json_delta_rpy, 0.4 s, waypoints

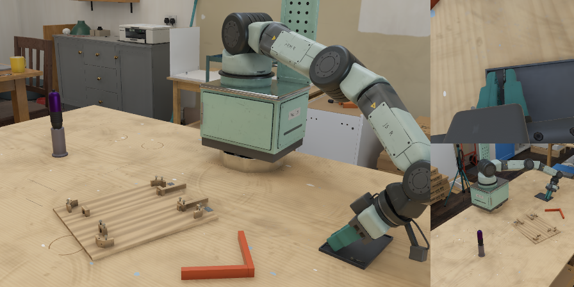R 325 390 24, -4 -67 -75, -100 6 0, 11. Camera 1094 614 485, -78 -53 -33, -57 82 2

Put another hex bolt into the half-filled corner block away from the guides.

{"arm": {"position": {"x": -2.7, "y": 0.2, "z": -1.9}}}
